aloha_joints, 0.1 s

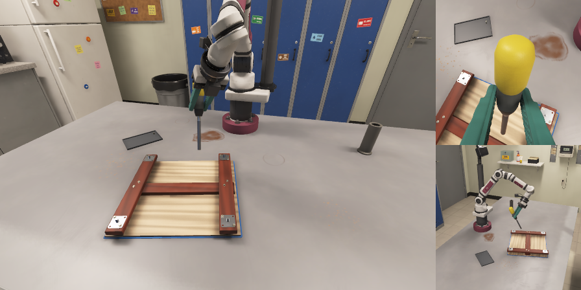R joints -7 31 89 -59 107 -53, 346 -62 222, -37 -47 -80, -59 79 -18, 29. Camera 867 158 434, -81 -26 -52, -29 96 -2
[-0.116, 0.547, 1.548, -1.024, 1.864, -0.932, 0.37]

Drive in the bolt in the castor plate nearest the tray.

[-0.042, 0.614, 1.508, -1.167, 1.860, -1.064, 0.00]
